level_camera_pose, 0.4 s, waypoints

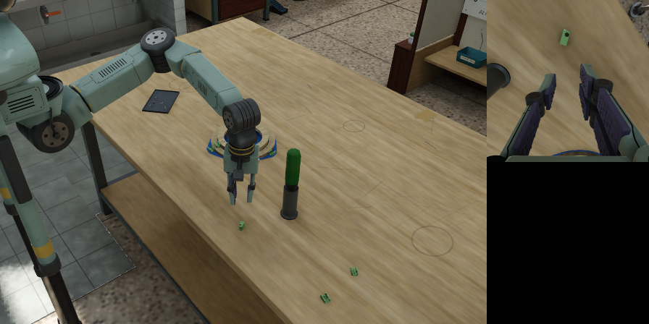R -4 852 934, 0 100 0, -99 0 10, 30. Base. Camera 927, 0 62 78, 100 0 0
R499713483500600500401500510030 B500500500

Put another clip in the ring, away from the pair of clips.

R499713480500600500401500510030
